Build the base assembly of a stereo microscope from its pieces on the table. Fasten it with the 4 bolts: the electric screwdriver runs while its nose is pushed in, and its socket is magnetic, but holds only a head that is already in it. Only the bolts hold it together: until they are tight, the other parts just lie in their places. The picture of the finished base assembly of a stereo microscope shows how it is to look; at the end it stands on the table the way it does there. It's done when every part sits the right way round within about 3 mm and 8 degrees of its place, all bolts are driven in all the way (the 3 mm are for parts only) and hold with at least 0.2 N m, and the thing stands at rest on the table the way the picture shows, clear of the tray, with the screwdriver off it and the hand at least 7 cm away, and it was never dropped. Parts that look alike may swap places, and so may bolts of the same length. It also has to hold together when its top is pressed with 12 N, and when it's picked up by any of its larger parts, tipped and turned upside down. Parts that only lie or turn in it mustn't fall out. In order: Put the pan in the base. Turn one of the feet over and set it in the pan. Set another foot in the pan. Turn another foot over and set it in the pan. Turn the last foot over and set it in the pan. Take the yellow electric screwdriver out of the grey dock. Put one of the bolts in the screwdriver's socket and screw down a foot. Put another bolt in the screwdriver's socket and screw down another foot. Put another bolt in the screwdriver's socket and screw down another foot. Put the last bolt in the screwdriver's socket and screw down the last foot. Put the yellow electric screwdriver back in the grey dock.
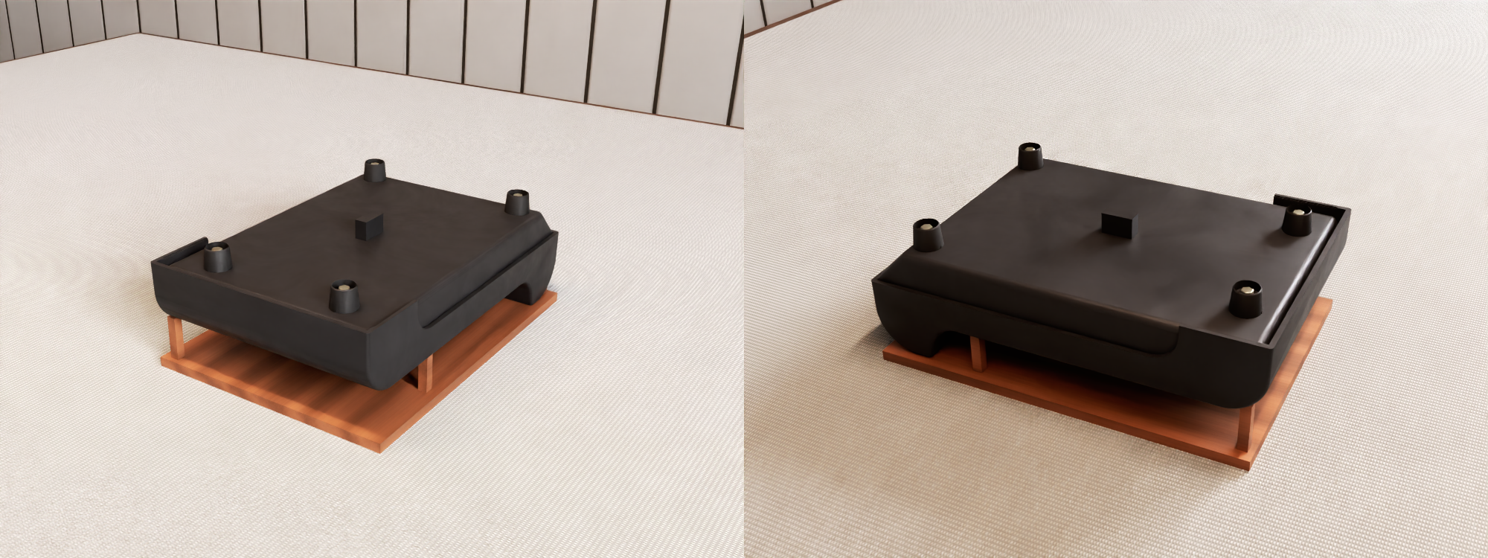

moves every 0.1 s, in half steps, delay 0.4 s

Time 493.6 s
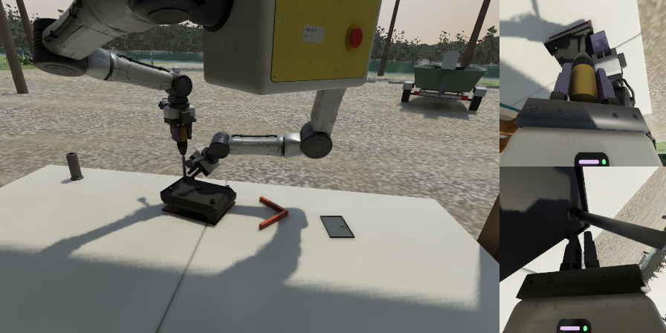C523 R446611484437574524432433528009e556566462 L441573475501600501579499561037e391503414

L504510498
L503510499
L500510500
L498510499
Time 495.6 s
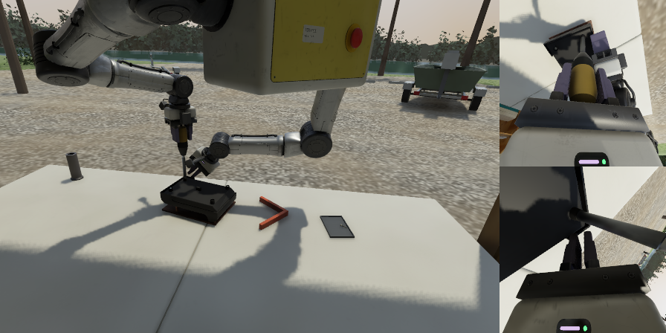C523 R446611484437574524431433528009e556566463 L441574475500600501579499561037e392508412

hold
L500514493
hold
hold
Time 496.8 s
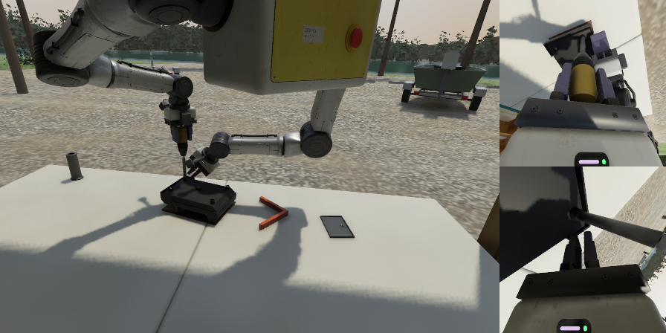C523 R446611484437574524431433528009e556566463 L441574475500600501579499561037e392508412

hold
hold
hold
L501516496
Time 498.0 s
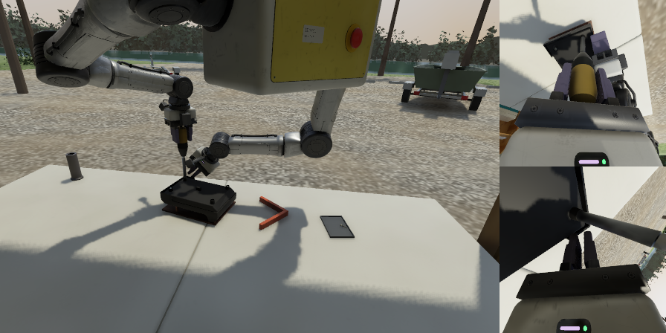C523 R446611484437574524431433528009e556566463 L441575475501600501579499561037e392509412

L501516496
hold
hold
hold
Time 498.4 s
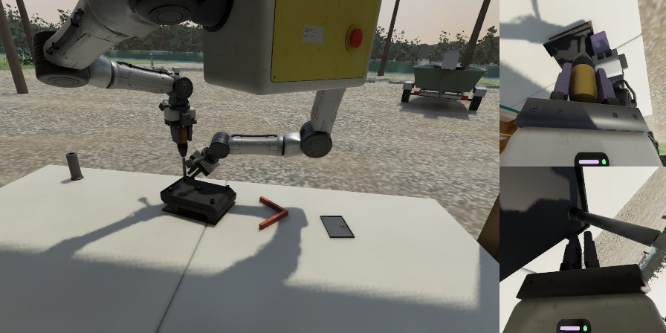C523 R446611484437574524431433528009e556566463 L441575475501600501579499561037e392509412

hold
L502516494
hold
hold
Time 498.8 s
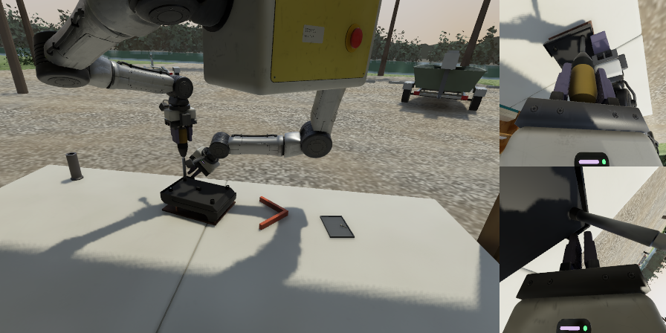C523 R446611484437574524431433528009e556566463 L441575475501600501579499561037e392509412

hold
hold
hold
hold
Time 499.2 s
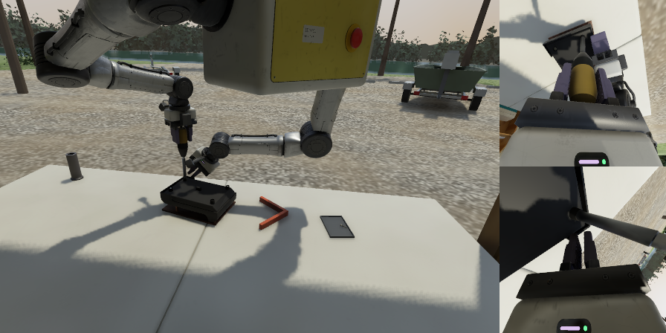C523 R446611484437574524431433528009e556566463 L441575475500600501578499562037e392509412

hold
hold
hold
Le519578467
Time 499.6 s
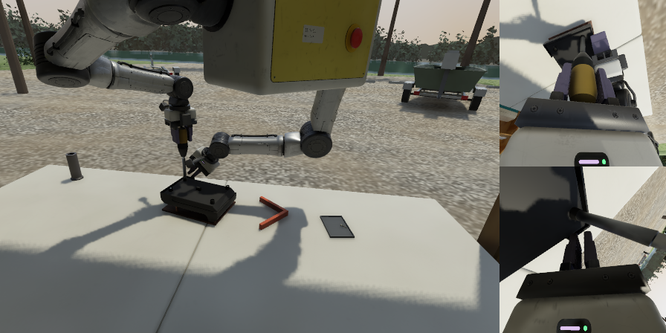C523 R446611484437574524431433528009e556566463 L441575475500600501579499561037e392509412

hold
L499512494
L498508496
L501502498
L501494498
L500490500
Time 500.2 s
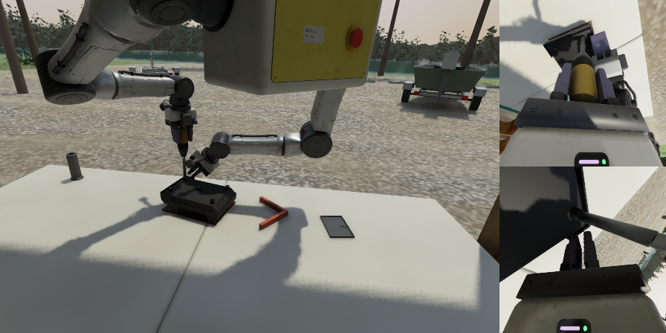C523 R446611484437574524432433528009e556566463 L441575475500600501579499561037e394518408

L500488500
L500482500
L500484500
hold
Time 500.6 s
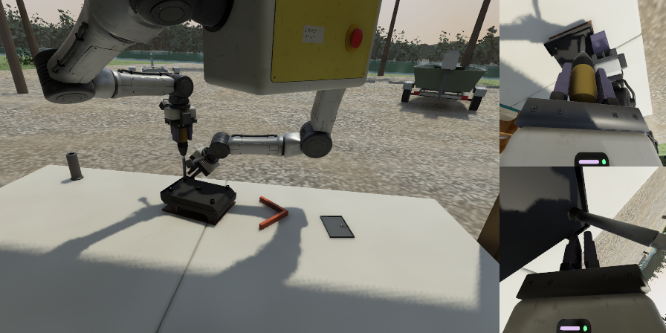C523 R446611484437574524432433528008e556566463 L441574475500600501579499561037e394517409

L499498497
hold
hold
hold
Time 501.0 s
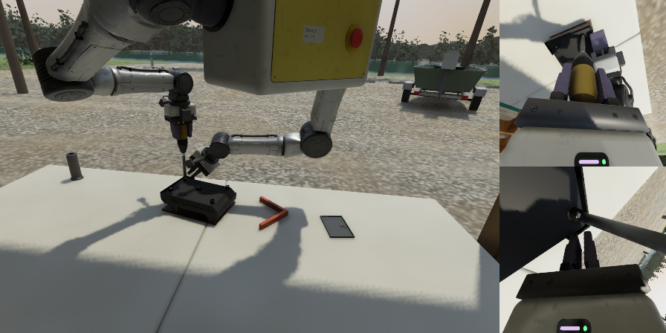C523 R446611484437574524432433528008e556566463 L441571475501600501579499561037e394516409

hold
hold
hold
hold
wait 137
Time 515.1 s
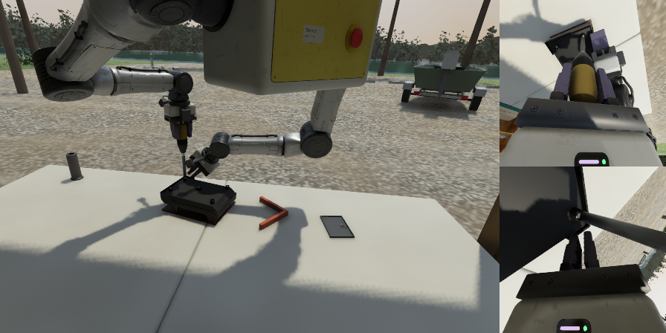C523 R446611484437574524432433528008e556566463 L441571475500600500579499561037e394516409

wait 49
L500498500
R503504499 L500492500
R503496499 L500486500
R508484495503494495500 L500476500
R517472492508486491500 L502470501
R532472487517474485500 L501474503
R548482481523462479500 L499482502
R562492474526452474500
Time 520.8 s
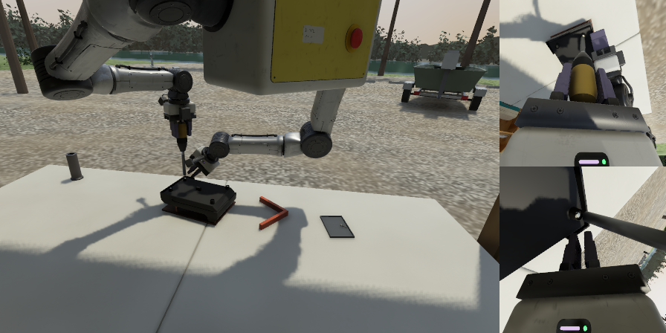C523 R446611484438575524431433528010e556566463 L441570475500600500579500561037e393515409

R569498471527448473500e546470558
R569502471526446471500
R571504472526444471500 L500498500
R570504469525442473500
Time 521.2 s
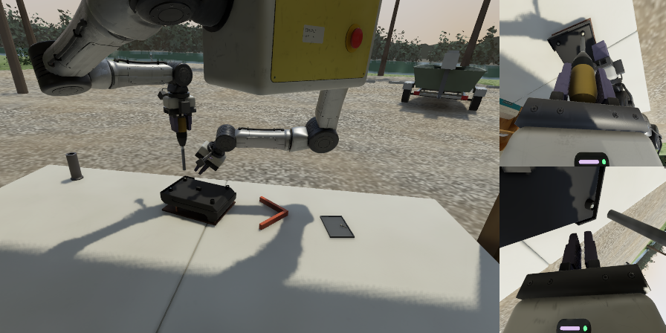C523 R455606480443579521419441501010e562564469 L441565475500600500579499561037e392513409

R570504469522440474500
R571504472521440475500e527462546
R571506472520440477500
R572506470518438476500
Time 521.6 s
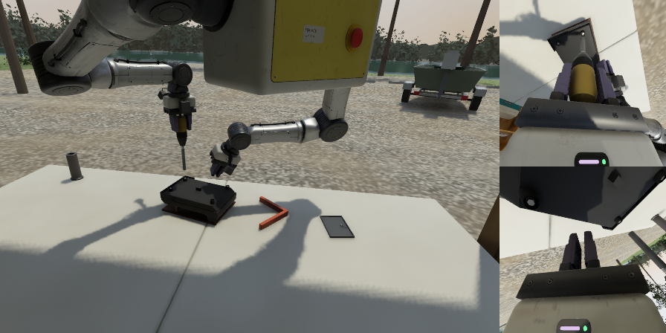C523 R471606474452586516418463456010e571557481 L441565475500600500579499561037e392513409

R573506469515436477500
R572504470514436478500
R571504472513438480500
R572506470510436480500e515468529
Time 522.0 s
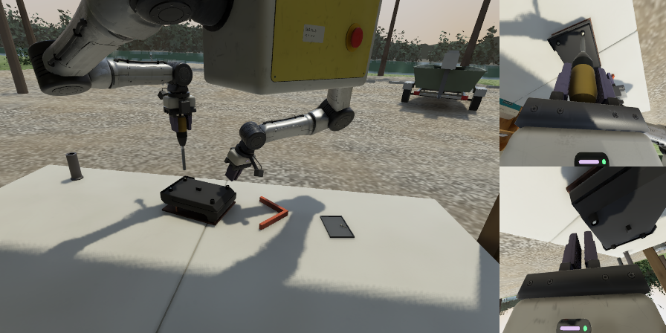C523 R486607467462592511443486419010e578549490 L441565475500600500579499561037e392513409

R572506470509436482500
R571504472506436483500
R570504469504436483500
R569504471503434485500
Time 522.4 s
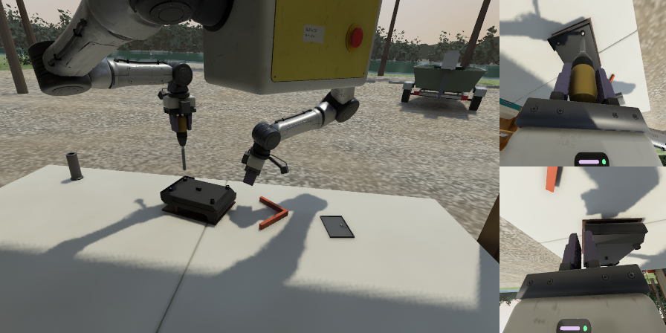C523 R503608461473596505486502401010e583543496 L441565475500600500579499561037e392513409

R571506472503434485500e504476519
R571506472502434487500
R569506471499434487500
R570506469496434488500
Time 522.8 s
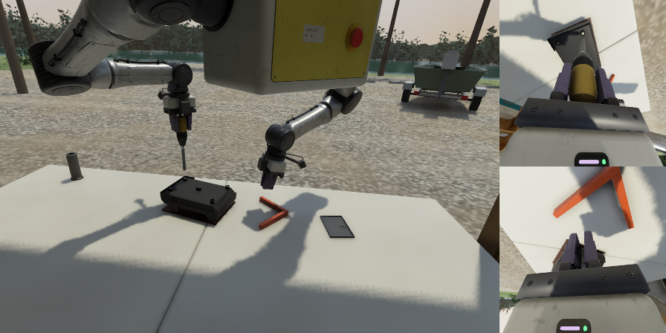C523 R519608454484599499536505407010e587536501 L441565475500600500579499561037e392513409

R572508470495434490500
R571508472492434490500e497486512
R570506469491434492500e501490506
R569506471490434493500e524496492
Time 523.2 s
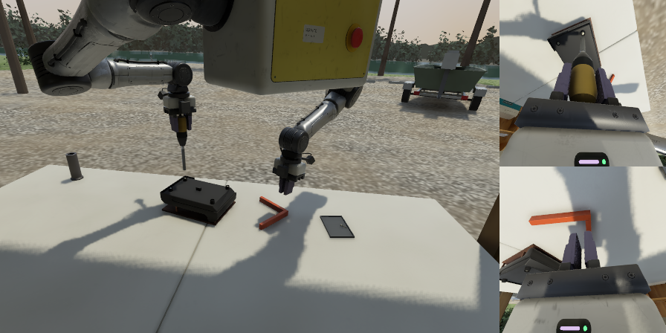C523 R534610448495600494577500436010e588532505 L441565475500600500579499561037e392513409

R572506470488434492500e534500484
R572506470486434493500e538500482
R571506472484434495500e540498479
R571508472481436497500e536496481
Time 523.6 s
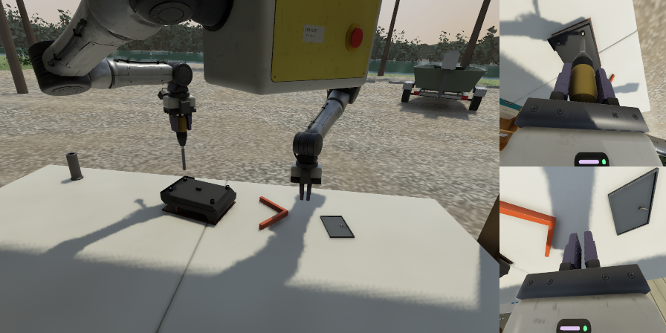C523 R550611441506599488598492482010e589529506 L441565475500600500579499561037e392513409

R571510472481436497500e536498481
R570514474479438499500e530502479
R562516474479442499500e525504480
R547522478482454498500
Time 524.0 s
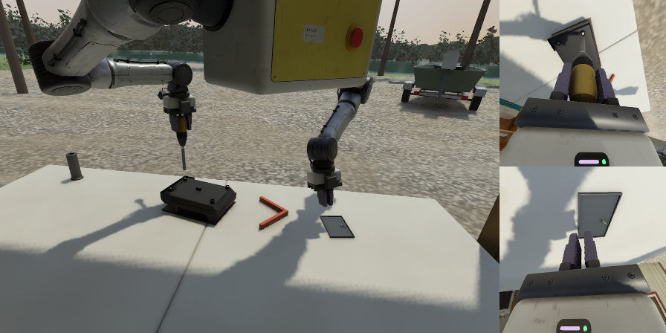C523 R566612435517597482594489533010e597529502 L441565475500600500579499561037e392513409

R531526485487468498500
R513522494493482500500
R504516498
hold
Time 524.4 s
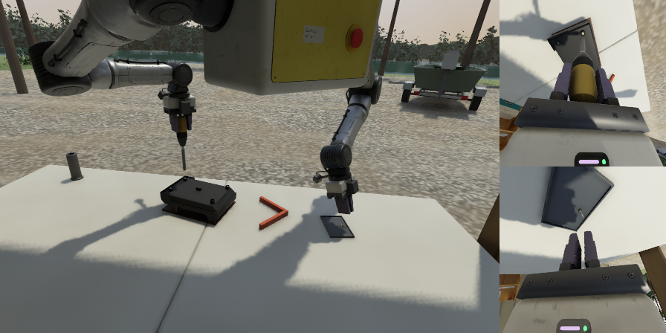C523 R580616429528593478570497572010e604529498 L441565475500600500579499561037e392513409

hold
R499500502
hold
hold
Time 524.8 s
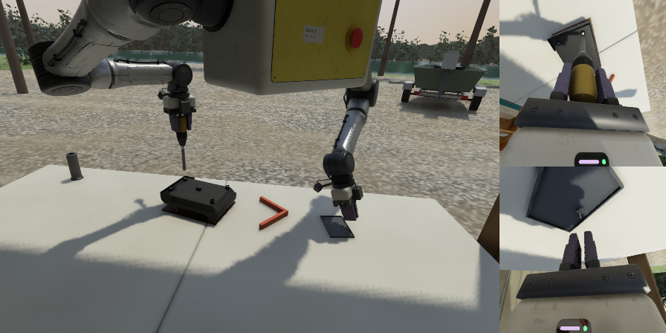C523 R584620427530592476561500579010e602531497 L441565475500600500579499561037e392513409

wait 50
R500508500
R499520502
R497528501
R497532501
R499526502
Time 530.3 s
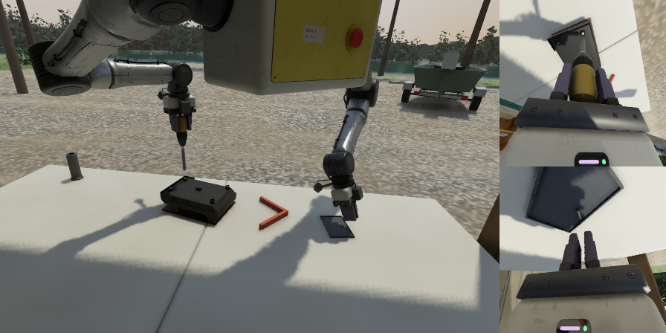C523 R583620427530592476561500579010e602531497 L441565475500600500579499561037e392513409

R499516502
R500508500
hold
R500500500
